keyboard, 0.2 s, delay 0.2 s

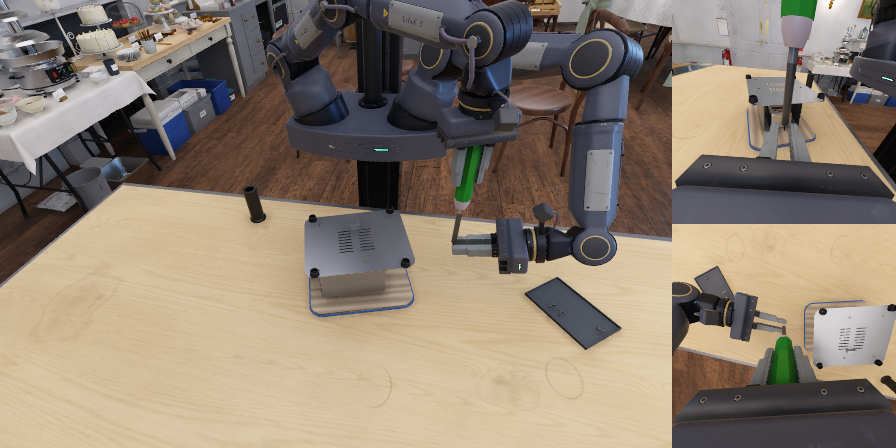R 198 357 505, 0 100 0, -99 0 -10, 27. L 207 525 503, -95 19 26, 26 0 97, 14. Camera 657, -6 66 75, 100 8 0

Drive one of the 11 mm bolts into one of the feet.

R> r10 w1 x27 L> z2
